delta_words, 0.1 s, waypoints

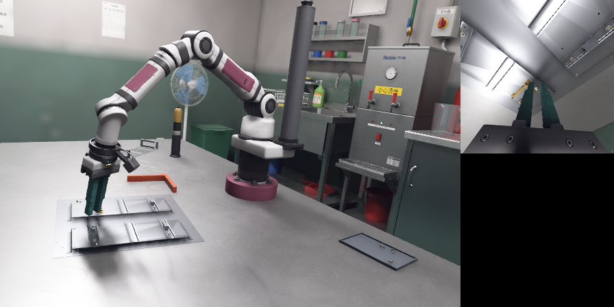R -299 350 804, -19 98 11, -48 0 -88, 13. Camera 376, 2 22 98, 100 -10 0

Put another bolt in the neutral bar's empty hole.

R right 1 up 14 tipaway 0
